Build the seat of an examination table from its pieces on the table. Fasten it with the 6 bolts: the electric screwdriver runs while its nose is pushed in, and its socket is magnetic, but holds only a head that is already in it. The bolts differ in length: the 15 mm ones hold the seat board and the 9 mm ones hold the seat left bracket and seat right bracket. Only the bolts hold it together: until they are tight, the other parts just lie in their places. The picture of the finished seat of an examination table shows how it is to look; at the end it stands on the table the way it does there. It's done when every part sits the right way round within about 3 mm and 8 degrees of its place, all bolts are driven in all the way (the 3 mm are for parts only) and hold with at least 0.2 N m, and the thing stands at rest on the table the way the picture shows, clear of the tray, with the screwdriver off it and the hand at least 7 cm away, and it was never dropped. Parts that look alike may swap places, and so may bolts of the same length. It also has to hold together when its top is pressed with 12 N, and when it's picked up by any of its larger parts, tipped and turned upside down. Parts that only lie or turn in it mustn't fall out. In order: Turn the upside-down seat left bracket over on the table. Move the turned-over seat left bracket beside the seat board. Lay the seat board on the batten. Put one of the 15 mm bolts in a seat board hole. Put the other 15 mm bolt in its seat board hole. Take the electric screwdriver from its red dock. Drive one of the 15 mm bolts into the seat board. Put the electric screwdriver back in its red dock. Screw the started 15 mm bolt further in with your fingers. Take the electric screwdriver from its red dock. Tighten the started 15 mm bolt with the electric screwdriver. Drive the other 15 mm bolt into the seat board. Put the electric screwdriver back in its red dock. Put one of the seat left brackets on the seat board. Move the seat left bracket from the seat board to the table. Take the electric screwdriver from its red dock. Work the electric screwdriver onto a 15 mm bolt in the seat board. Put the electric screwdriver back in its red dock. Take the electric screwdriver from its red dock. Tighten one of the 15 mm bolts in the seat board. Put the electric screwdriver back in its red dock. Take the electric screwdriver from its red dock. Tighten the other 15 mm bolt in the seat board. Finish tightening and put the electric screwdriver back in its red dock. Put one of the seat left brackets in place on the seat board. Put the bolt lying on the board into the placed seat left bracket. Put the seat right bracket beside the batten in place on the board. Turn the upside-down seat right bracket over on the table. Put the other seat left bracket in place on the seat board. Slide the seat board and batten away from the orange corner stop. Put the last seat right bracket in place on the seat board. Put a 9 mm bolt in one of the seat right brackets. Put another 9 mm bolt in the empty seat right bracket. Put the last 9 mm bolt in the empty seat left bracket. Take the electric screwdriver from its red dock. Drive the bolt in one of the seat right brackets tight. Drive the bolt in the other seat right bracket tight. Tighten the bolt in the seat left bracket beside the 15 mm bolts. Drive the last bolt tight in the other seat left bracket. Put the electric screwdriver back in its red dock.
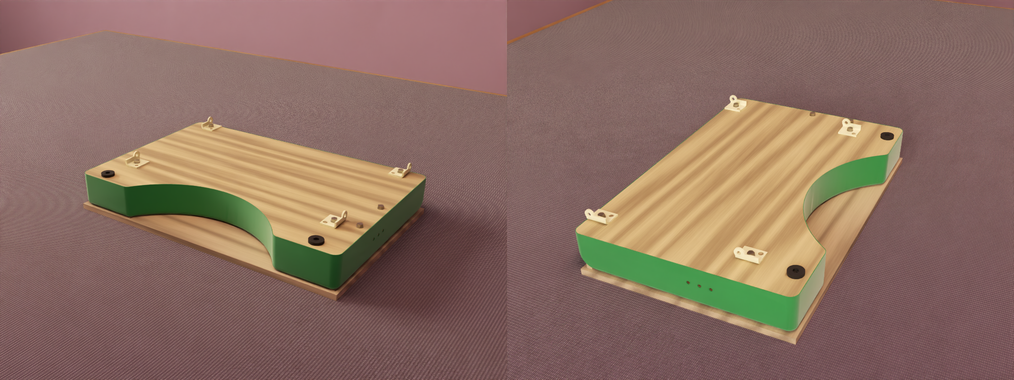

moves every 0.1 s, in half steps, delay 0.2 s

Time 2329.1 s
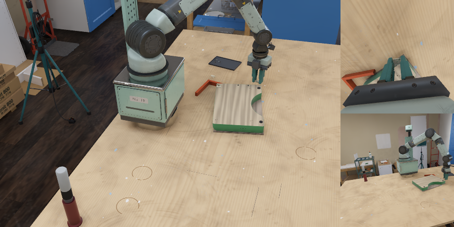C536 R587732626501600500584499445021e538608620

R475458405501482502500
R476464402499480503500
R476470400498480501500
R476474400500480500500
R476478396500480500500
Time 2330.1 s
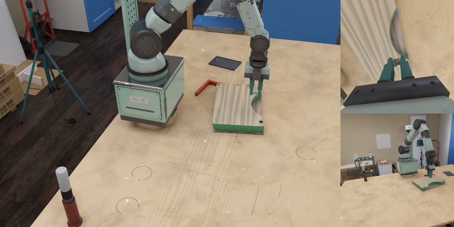C536 R573718575501600500598499478021e533588581

R486520441500490500500
R491526467500494500500
R496522489
R499512496
hold
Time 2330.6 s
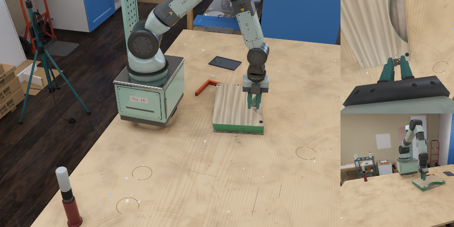C536 R570723561500600500599500487021e535591571

hold
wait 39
R500504500
R497516497
R494528496
R494536494500502500500
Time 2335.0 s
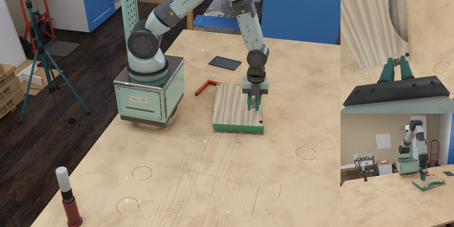C536 R569724561500600500599500486020e536592571

R494538494
R494534496
R495528498
R498522501
R500518500
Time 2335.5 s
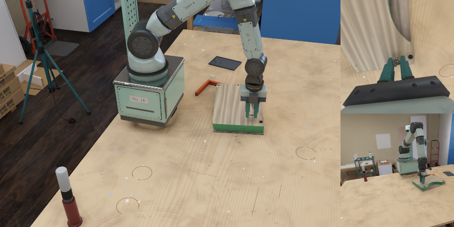C536 R568733560500600500599500485020e541598568

hold
R500502500
hold
hold
hold
hold
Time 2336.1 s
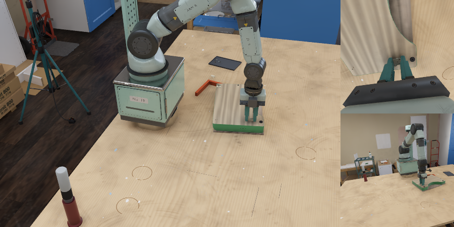C536 R568735560500600500599500486020e542600568

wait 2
R500502500
R502504499
R502506499
R502506499
hold
R501502502
hold
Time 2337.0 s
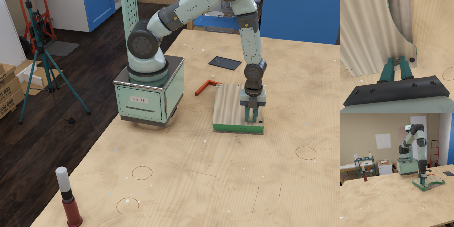C536 R568737560500600500599500485020e543601568

hold
R498502501
R497502499
R499502498
hold
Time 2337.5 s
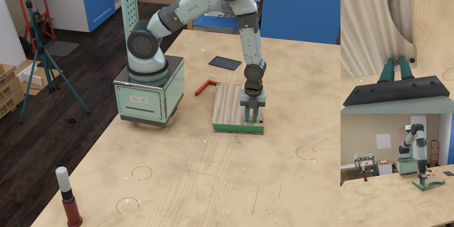C536 R568737560500600500599500485020e543601568

hold
R500502500
hold
hold
hold
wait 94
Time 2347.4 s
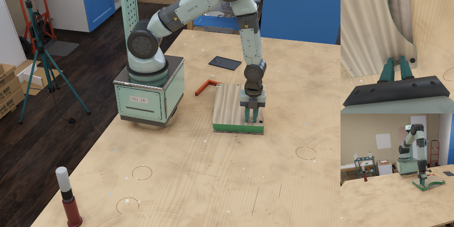C536 R568737560500600500599500486020e543601568

hold
hold
hold
hold
hold
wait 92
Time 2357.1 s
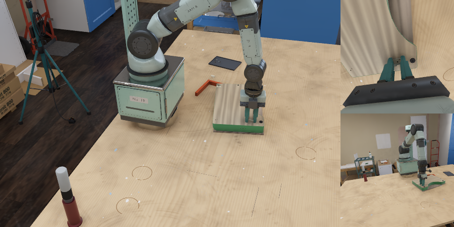C536 R568737560500600500599500486020e543601568

hold
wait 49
R500502500500500500515
R500502500500500500506
hold
hold
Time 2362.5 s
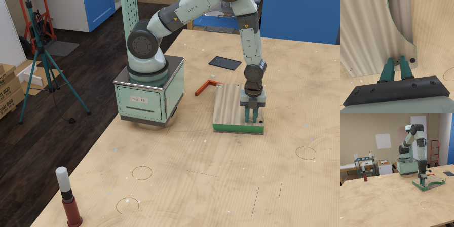C536 R568737560500600500599500485030e543601567

hold
hold
R499492503
R500472506500502500500
R494460525500504500500
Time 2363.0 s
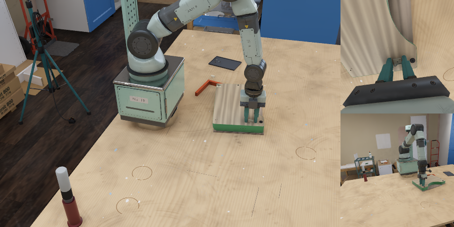C536 R568737560500600500599500485026e543601568

R486462556500508500500
R477474585500512500504
R474488600500516500500
R472498607500516500500
R471502610500516500500
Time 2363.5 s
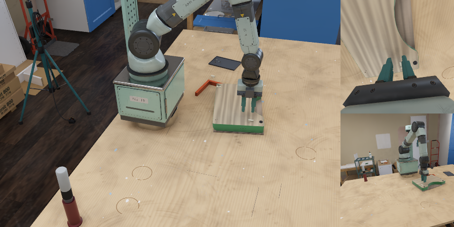C536 R565729573500600500598500479026e538593581

R470502608500514500503
R471502610500514500500
R470502612500516500500
R470500612500516500500
R470498606500516500500
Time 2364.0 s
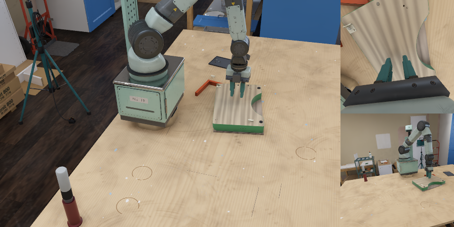C536 R557729601500600500594499465029e533593604

R470500606500516500500
R471502604502514499500e458508572
R471504605502514499504
R472502607500514500500
R471502605500516500500
